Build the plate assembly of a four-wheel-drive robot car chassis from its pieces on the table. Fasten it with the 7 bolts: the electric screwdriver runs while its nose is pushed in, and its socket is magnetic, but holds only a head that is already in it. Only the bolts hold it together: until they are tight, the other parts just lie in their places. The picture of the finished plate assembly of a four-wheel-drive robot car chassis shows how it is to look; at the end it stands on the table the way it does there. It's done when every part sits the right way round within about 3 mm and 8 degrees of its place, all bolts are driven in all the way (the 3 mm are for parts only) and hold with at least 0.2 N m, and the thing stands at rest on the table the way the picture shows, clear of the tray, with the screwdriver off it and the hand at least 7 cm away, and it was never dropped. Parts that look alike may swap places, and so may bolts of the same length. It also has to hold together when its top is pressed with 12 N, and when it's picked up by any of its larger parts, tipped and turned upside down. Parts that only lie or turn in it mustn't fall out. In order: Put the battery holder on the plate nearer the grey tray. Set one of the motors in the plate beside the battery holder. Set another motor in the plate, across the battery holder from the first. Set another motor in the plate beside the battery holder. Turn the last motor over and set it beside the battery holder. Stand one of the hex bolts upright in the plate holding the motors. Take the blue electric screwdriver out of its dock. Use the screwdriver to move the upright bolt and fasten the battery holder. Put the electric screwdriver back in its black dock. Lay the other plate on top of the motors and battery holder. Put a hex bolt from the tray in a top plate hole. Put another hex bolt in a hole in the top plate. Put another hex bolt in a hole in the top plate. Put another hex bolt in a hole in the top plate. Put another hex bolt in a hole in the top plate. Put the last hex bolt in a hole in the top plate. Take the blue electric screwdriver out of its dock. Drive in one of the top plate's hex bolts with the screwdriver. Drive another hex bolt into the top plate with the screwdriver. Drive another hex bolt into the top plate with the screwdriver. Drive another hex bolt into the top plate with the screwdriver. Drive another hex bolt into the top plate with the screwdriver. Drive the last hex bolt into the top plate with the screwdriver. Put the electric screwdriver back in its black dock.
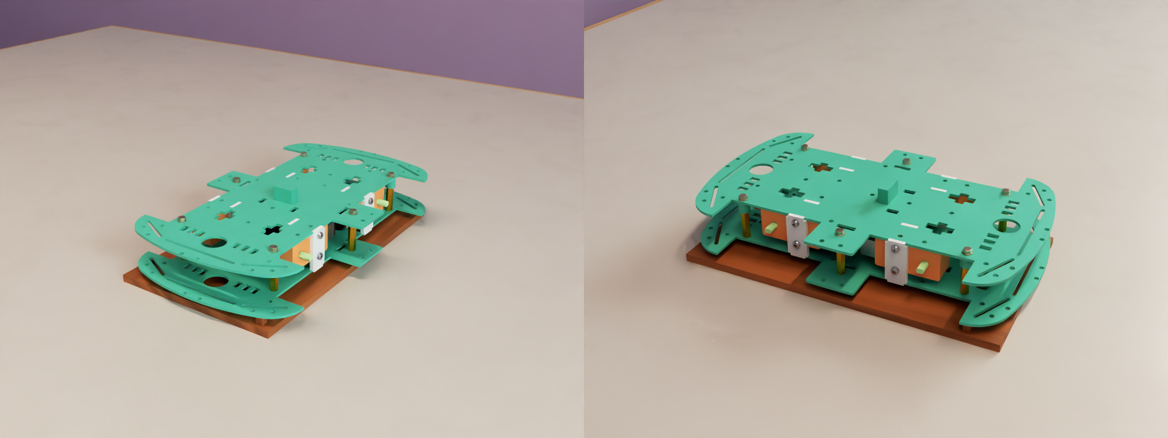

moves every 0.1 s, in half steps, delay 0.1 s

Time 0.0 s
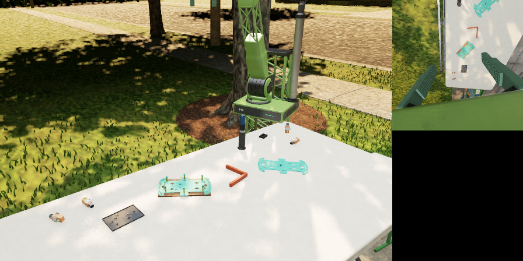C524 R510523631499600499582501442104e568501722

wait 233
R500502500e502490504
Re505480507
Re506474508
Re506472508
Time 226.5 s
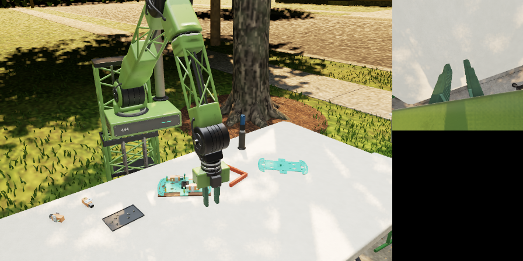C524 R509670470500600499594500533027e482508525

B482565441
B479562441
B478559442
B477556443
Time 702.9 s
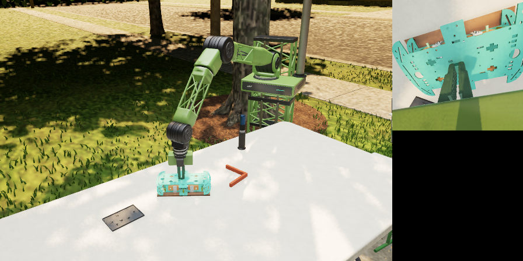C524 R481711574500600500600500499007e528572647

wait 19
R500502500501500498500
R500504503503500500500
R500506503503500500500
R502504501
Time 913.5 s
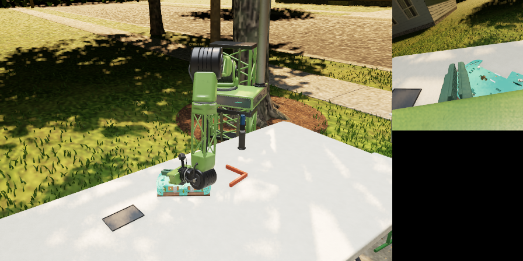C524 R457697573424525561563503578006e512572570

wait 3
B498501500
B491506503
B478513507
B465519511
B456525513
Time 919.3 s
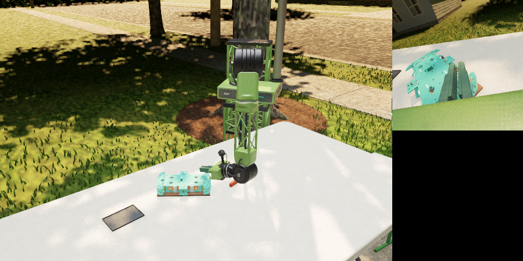C524 R501704588420524555558503582006e555578587

R500512500
R500508500
R500508500
R502506501
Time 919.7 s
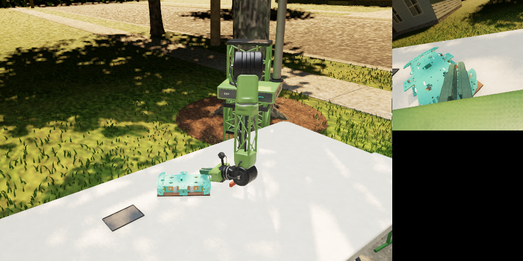C524 R501707588420525555558503582006e555580587

R500504500
R500504500
hold
hold
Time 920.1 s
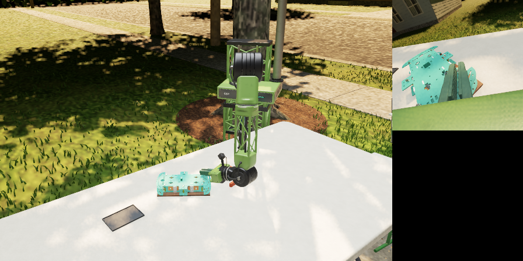C524 R501708588420525555558503582006e555581587

hold
hold
hold
hold
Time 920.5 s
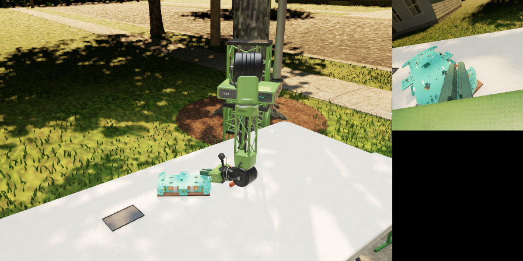C524 R501707588420525555558503582006e555581587

hold
hold
hold
hold
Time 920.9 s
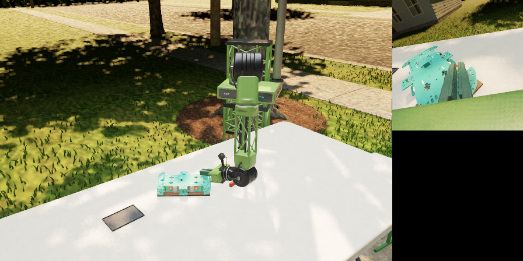C524 R501707588420525555558503582006e555581587

hold
hold
R500502500
hold
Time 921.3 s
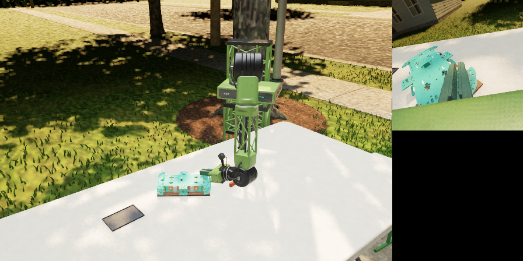C524 R501708588420525555558503582006e555581587

R500502500500500500515
R500502500500500500505
hold
hold
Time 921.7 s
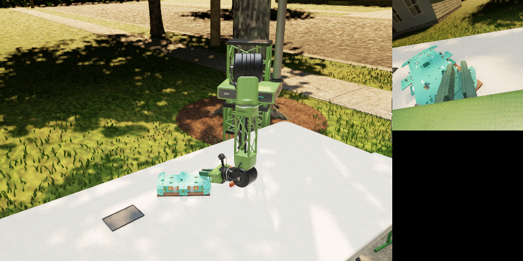C524 R501708588420525555558503582011e555582587

hold
hold
hold
hold
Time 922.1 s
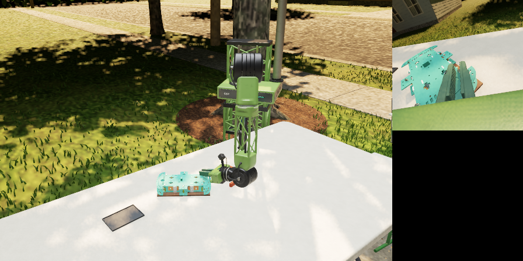C524 R501708588420525555558503582011e555582587

hold
hold
hold
hold
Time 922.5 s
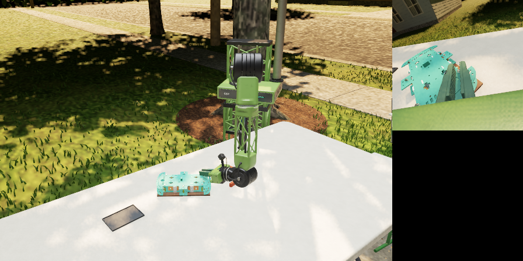C524 R501708588420525555558503582011e555582587

hold
hold
hold
hold
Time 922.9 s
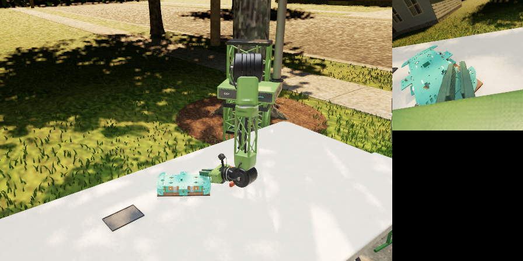C524 R501708588420525555558503582011e555582587

hold
hold
hold
hold
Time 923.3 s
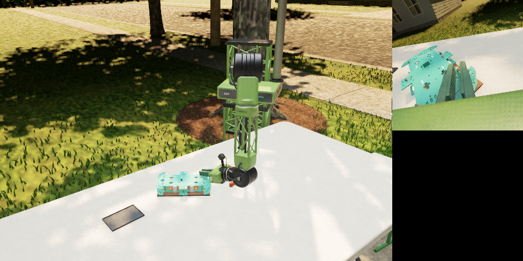C524 R501708588420525555558503582011e555582587

hold
hold
hold
hold
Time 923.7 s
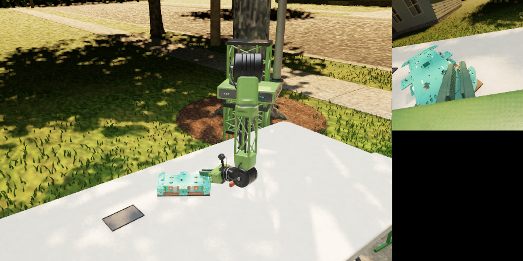C524 R501708588420525555558503582011e555582587

hold
hold
hold
hold
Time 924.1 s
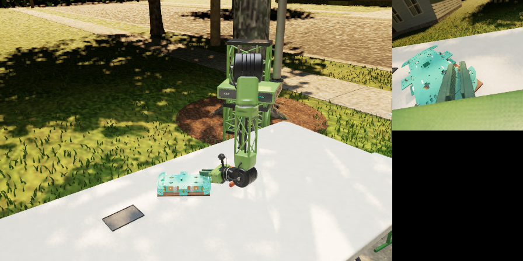C524 R501708588420525555558503582011e555582587

hold
hold
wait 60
R504498498500500500504
R510494495
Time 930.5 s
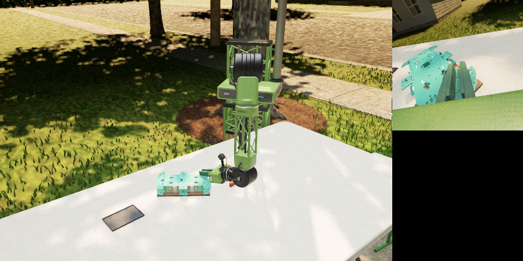C524 R501708588420525555558503582011e555582587

R515488489500500500505
R516480490494502498500
R512474495488506492508
R505468504482510487500
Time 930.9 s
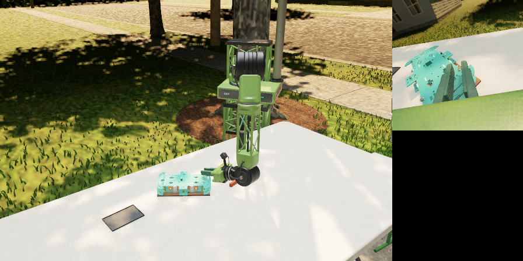C524 R504705586421527555558505581021e557576588

R498466509475514480507
R494462513467518477500
R490460515464520474505
R487462515464520474500
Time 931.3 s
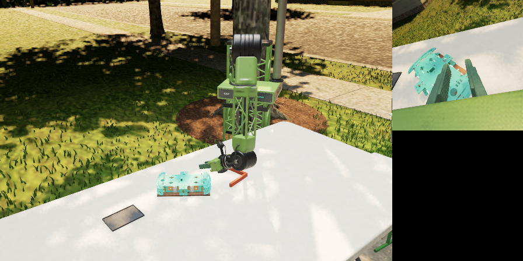C524 R503697588433550555568511572037e550554596

R488460516464520474504
R490460515463520473500
R488458514463520473500
R488458514463520473500
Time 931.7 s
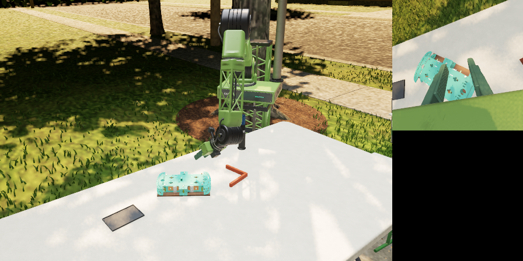C524 R501688592454576546581515557043e539531610

R488456511463520473500
R489454509463520473500
R492456509464520471504
R492456509466520472500
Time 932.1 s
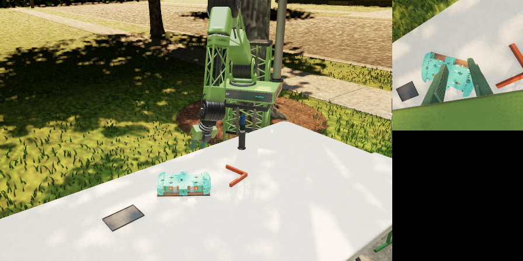C524 R499678594477593527591511541043e528513627

R489456509467518474500
R490462505472514478500
R492470503478512483504
R496480502484510488504
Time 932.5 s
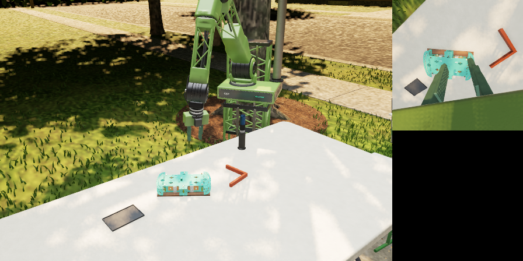C524 R496669596495600506596503528046e520502640

R497486503490506494497
R497494500495502496500
hold
hold
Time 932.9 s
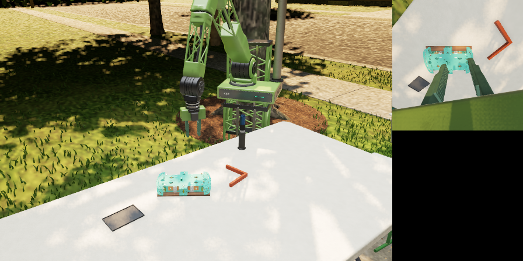C524 R496666596500600499597500524044e519500643

hold
hold
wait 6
B497502499
B490506498
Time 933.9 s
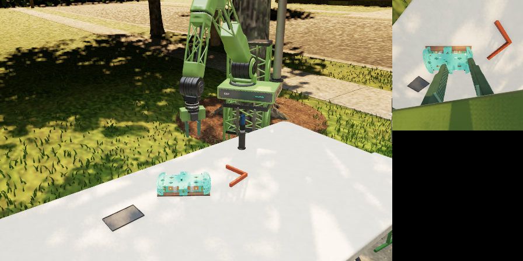C524 R496666596500600500597500524044e519500643

B482511496
B475517495
B468521494
R503500500 B461524492
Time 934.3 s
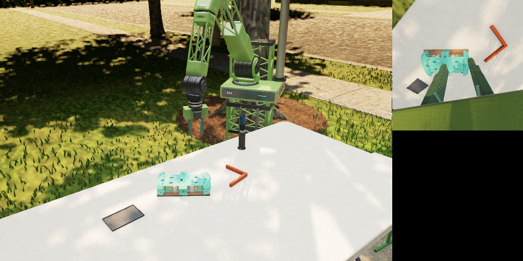C524 R502667603500600500597500523044e527500651

B456527490
B452530490
B448532489
B444533488
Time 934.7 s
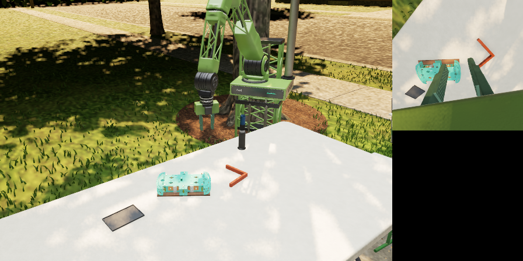C524 R517666619500600500598500520044e544500667

B442534488
B441534488
B441533488
B442531489
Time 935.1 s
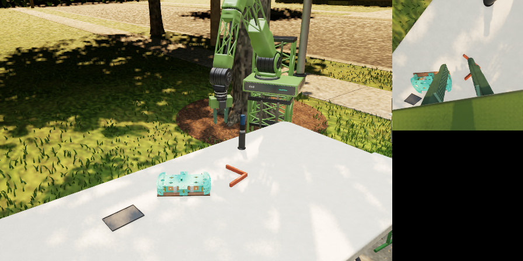C524 R535666640500600500599500516044e564500687

B445529489
B448528489
B452525490
B457521492
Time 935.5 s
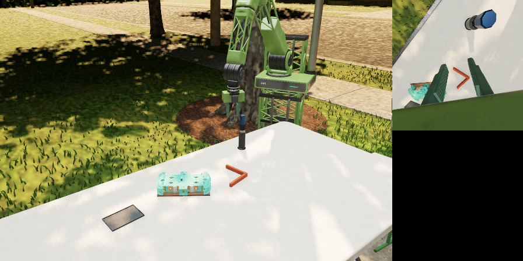C524 R552666659500600500599500513044e582500705

B464518493
B471515494
B478510496
B485506497
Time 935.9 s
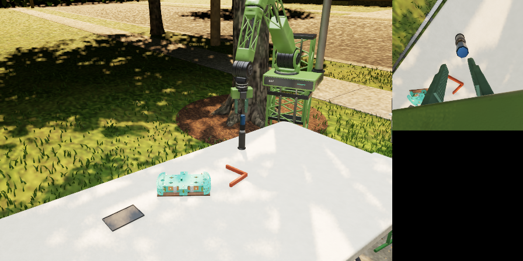C524 R562666670500600500599500511044e591500713

B493503498
hold
hold
hold
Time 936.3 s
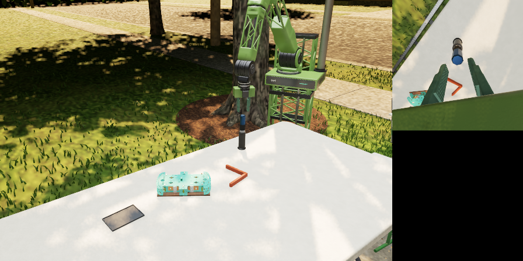C524 R565666673500600500599500510044e594500716

hold
hold
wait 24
R499506502
R499512502
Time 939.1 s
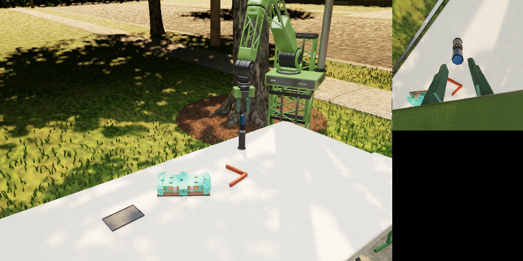C524 R565666673500600500599500510044e593500716

R502522501
R502534501
R502544501
R500550500
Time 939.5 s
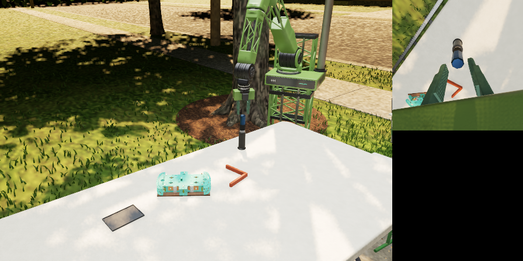C524 R565673673500600500599500510044e591505712

R502552501
R500552503
R500546503
R499536502
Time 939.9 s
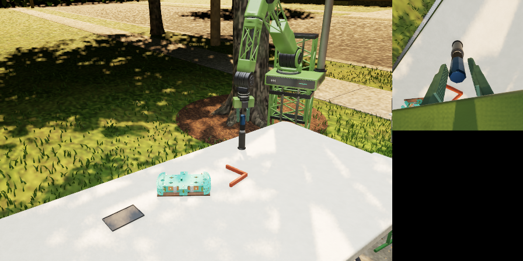C524 R565684674500600500599500510044e587513707

R500522500
R500512500
R500504500
hold
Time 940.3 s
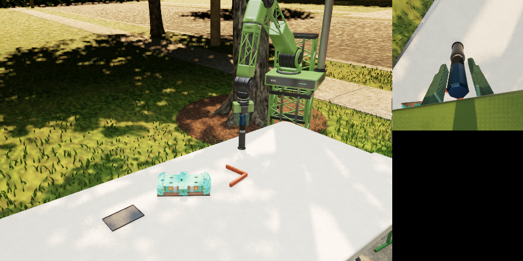C524 R565689674500600500599500510044e586516705

R500500500500500500471
hold
hold
hold
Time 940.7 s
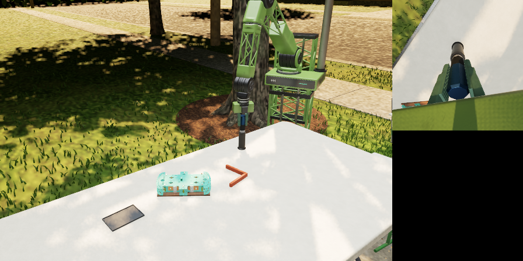C524 R565689674500600500599500510028e586516705

hold
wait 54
R500498500
R500492500
R500484500
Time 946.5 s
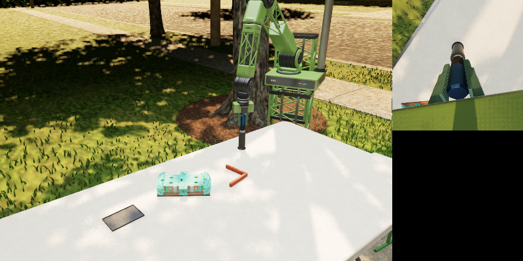C524 R565689674500600500599500510028e586516705

R498474499
R500462497
R501450498
R502440501
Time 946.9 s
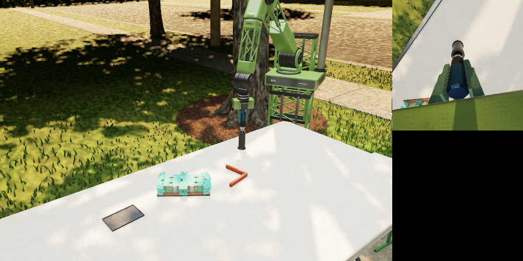C524 R565680673500600500599500510028e589509709

R500434500
R500432497
R497432495500502500500
R488444484
